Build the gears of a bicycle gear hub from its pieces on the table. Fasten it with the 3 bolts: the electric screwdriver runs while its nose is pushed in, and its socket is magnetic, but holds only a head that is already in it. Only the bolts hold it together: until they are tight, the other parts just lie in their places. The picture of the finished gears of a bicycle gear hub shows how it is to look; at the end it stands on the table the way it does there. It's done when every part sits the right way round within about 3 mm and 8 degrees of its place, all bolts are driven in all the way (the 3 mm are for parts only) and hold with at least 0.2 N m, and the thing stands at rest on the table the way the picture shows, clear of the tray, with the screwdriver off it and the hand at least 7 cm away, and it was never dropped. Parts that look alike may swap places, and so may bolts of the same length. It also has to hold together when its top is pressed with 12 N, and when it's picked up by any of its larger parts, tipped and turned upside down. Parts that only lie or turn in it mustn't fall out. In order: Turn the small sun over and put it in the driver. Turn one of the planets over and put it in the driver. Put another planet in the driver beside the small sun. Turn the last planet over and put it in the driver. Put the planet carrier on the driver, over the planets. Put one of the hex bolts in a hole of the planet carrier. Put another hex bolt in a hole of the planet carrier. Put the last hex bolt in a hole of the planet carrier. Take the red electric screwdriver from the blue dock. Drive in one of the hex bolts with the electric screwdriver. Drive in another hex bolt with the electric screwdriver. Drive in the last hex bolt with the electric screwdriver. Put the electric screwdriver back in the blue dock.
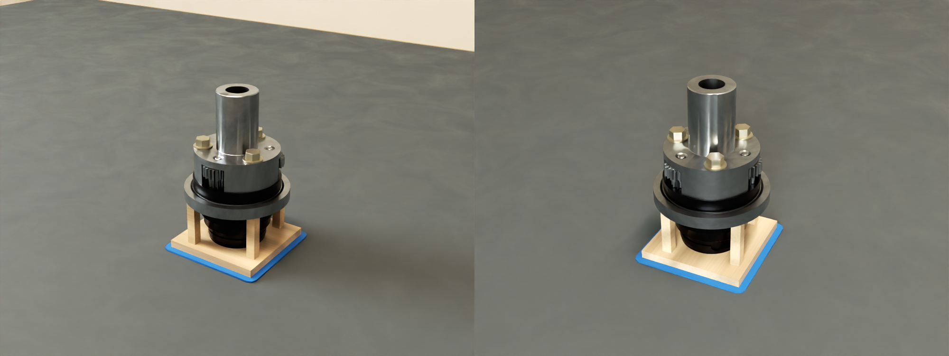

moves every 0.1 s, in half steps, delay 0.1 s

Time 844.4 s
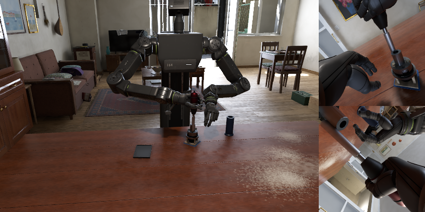C520 R546595508551505414586508551000t513534601i517539604m504534601r489538602l476542592e440579569 L558625530476591468489530595020t513477604i520444606m505445605r492466555l482467550e625598615

R500506502l502499500
hold
Rl502498499
R501506504
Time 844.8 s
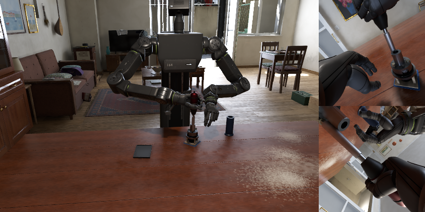C520 R546596508550505414586508551000t513534601i517539604m504534601r489538602l476542593e440580570 L558625530476591468489530595020t513477604i520444606m505445605r492466555l482467550e625598615

Rl500499499
R501506504
R501506504
Rt505523490
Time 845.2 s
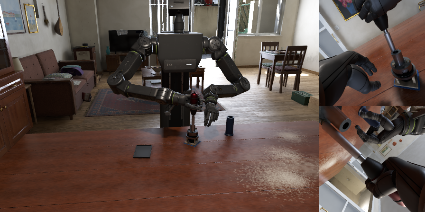C520 R546596508550505414586508551000t513534601i517539604m504534601r489538602l476541592e441581570 L558625530476591468489530595020t513477604i520444606m505445605r492466555l482467550e625598615

R501502504l500501501
R501502504
Rl501499500
R501504506
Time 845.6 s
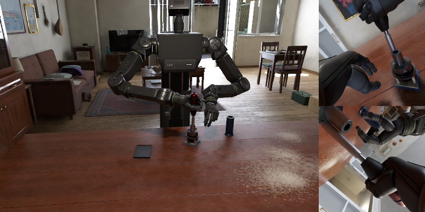C520 R546597507550505414586508551000t513534601i517539604m504534601r489538602l476543593e441583571 L558625530476591468489530595020t513477604i520444606m505445605r492466555l482467550e625598615

Rl502497499
R501504506l501498499
R501504506
R501504504t506523489
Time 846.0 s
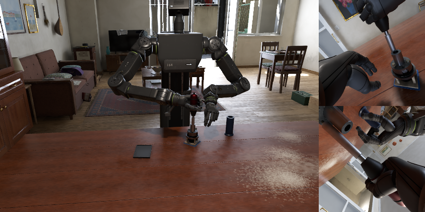C520 R546597508550505414586508551000t513534601i517539604m504533601r489538602l477542592e441583572 L558625530476591468489530595020t513477604i520444606m505445605r492466555l482467550e625598615

R501504504l500501500
R501504504
R503504504
R503506504i497474483
